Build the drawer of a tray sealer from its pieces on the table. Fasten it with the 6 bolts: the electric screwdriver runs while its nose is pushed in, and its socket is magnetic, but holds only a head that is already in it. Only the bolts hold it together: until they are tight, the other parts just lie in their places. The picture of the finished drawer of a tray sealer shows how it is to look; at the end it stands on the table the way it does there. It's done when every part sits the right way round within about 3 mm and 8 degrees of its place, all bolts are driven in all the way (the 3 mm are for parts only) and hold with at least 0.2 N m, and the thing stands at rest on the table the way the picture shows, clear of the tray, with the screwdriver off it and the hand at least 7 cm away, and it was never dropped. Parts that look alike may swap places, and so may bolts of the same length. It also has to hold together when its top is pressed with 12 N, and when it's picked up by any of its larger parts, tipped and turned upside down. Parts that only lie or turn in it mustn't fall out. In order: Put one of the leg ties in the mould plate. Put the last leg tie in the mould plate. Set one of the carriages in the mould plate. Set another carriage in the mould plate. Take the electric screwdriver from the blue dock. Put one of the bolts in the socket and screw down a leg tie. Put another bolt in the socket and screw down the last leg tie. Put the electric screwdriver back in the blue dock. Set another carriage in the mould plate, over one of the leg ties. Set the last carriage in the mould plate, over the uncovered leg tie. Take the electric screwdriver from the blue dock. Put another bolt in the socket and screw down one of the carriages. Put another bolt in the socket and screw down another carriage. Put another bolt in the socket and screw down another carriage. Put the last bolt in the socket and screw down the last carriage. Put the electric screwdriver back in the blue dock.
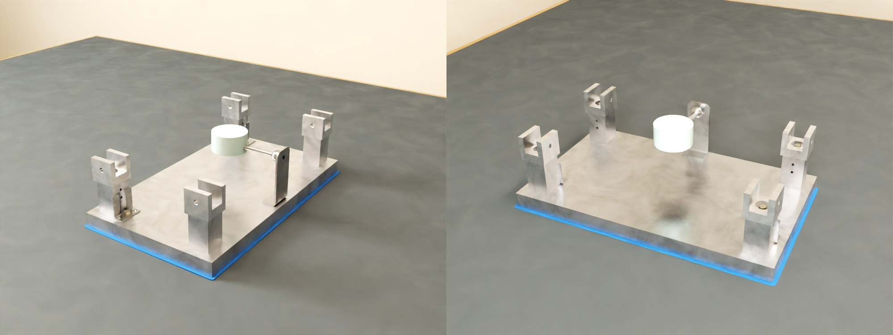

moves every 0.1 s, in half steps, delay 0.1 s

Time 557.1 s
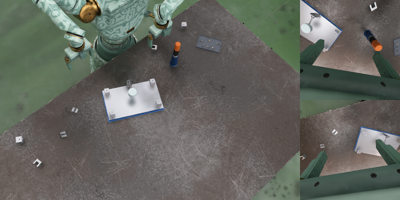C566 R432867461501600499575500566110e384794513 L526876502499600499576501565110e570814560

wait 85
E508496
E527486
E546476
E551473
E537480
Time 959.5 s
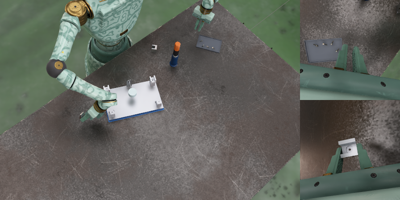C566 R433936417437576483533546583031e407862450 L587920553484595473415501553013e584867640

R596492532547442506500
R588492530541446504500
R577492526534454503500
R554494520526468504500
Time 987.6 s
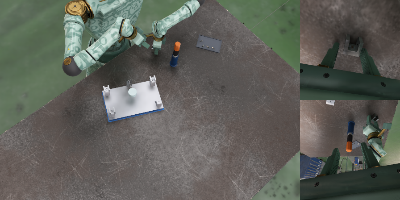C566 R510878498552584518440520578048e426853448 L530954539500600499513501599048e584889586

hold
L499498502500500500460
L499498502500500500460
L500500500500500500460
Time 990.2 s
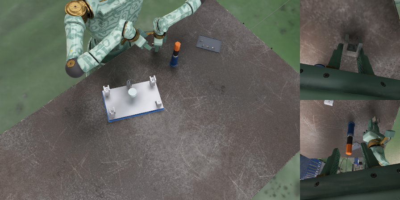C566 R513884499551584518440520578048e428857448 L529946536495600494508506600031e585887587

R507512504 L480414441472472539500
L478412434470468545500
R499500502 L477412428470468551500
L476408427473468553500
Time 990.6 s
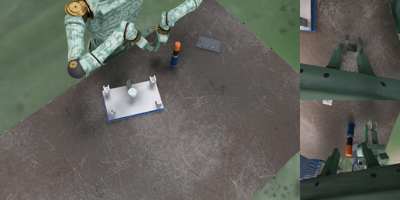C566 R515886499551584518440520578048e430859449 L524928523470591472482524595031e586888594

L476406427475470555500
L473406430476472556500
L479414435479476553500
L485426443482482545500e471544488
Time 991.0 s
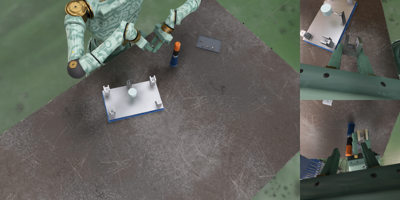C566 R514886499552584518440520578048e430859449 L518908507447567449453526584031e583894595

L490446460487488534500
L491466474492492522500
L495482488495496512500
L498492496499498504500
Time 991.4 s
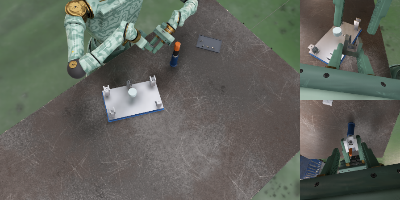C566 R514886499552584518440520578048e430859449 L516898499438550440441521578031e578901593

hold
hold
hold
L499500502
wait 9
R502502501
R506506502
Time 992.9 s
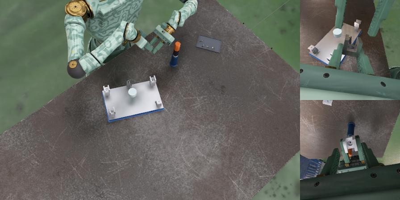C566 R514886499552584518440520578048e430859449 L516897499438550439440520578031e578902593

R509514505
R510520506
R510520506500502500500
R509516505
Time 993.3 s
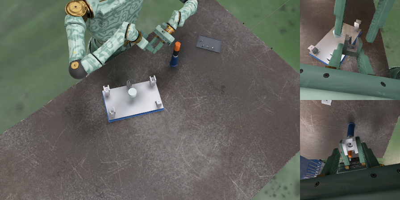C566 R516889500551584518440520578048e432861449 L516897499438550439440520578031e578902593

R506510502
hold
R502502501
R500500503500500500460
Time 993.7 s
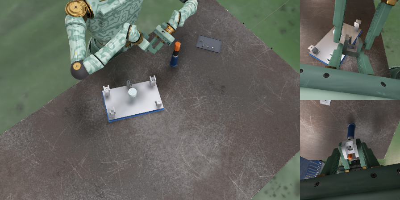C566 R518892500552584518441520578048e433863449 L516897499438550439440520578031e578902593

R499500502500500500460
R499498502500500500470
hold
hold
hold
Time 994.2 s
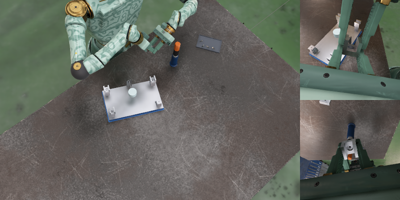C566 R518892501551584518441520578031e433863449 L516897499438550439440520578031e578902593

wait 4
L499500502500500500514
L499500502500500500509
hold
L500498500
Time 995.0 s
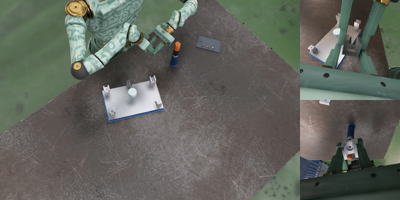C566 R518892501551584518441520578031e433863449 L516897499438550439440520578040e578902593

hold
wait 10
L502496504
L505492510
L514486517
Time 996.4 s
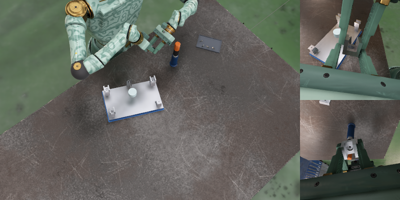C566 R518892501551584518441520578031e433863449 L517897499438550439440520578040e578902593

L525478524
R501502496503504503500 L531472529
R503510484508514506500 L531470532
R506520465512528513500 L526474528
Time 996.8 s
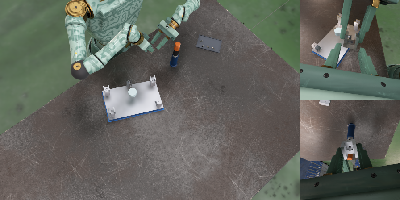C566 R518893500551584518442518580031e433863449 L522892505438550439440520577040e580899598

R508532447517544520500 L519482518
R513542432522560527500 L509490511
R514552422525572532500 L503496505
R513556417524580534500e519500503
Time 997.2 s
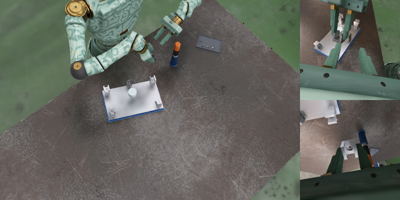C566 R520901487542590514474498597031e433863449 L526889508438550439440520578040e583896602

R513554414521584534500
R513554414518586531500
R514554412514586530500
R513556414509586529500
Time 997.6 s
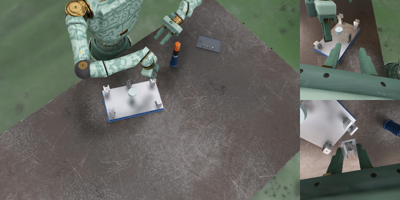C566 R523915466522597507545483588031e440862450 L526889508438550439440520578040e583896602

R513554417505586528500
R514550422501582524500
R513544429497574521500
R508534444497558516500
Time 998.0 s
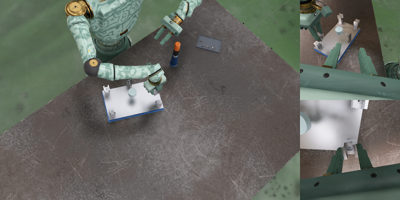C566 R524925452507600502586493551031e448862453 L526889508438550439440520578040e583896602

R504522459497540510500
R501510474498522506500
R502502491499508502500
hold
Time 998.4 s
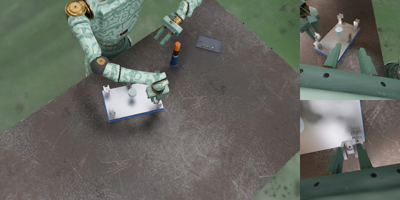C566 R525930444500600499596500527031e456863456 L526889508438550439440520578040e583896602

R499498502
R499498502500500500500
hold
hold
hold
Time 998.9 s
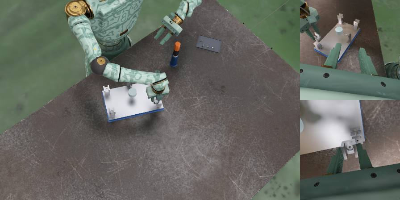C566 R525930444500600499596500527031e456863456 L526889508438550439440520578040e583896602

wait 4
R504500501
R512504505
R519510508
R523516509500502500500
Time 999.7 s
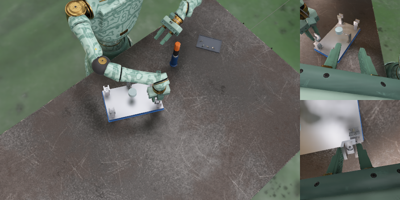C566 R528931445500600499596500527031e459864457 L526889508438550439440520578040e583896602

R519516506
R510512503
R503506500
R500506500
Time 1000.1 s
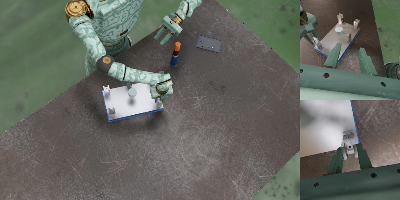C566 R531934445500600499597500526031e462866459 L526889508438550439440520578040e583896602

R500506500
R500506500
R499506502 L500500500
R499506502
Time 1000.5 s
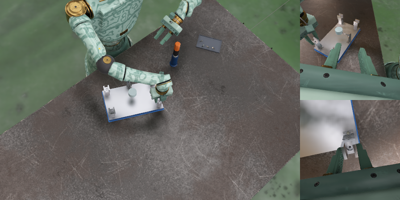C566 R530935445500600499597500526031e462867460 L526889508438550439440520578040e583896602

hold
hold
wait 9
R500500500500500500514
R500500500500500500511
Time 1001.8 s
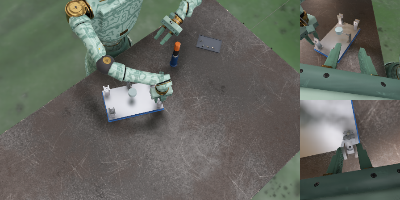C566 R530935445500600499597500526031e462867460 L526889508438550439440520578040e583896602

hold
hold
hold
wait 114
R499496502 L502502504502498501500
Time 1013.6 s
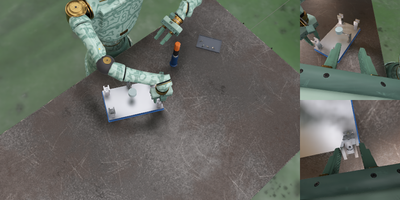C566 R530936445500600499597500526042e462867460 L526889508438550439440520578040e583896602

R499488502 L508510512509494505500
R500476503 L515520526522486511496
R502460510500496500500 L525530542538476520500
R505446522500492500504 L534542555550468527495
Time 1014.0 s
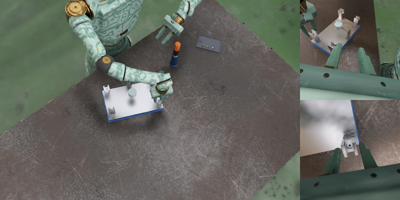C566 R531931446500600499596500527042e461864459 L529893513440554441431503573036e583895609

R509438539500484500500 L543554563561460531500
R517436557500476500500 L551562567568452531496
R524438573500470500500 L558562565568448531500
R530440586500466500500 L560562562568446529496
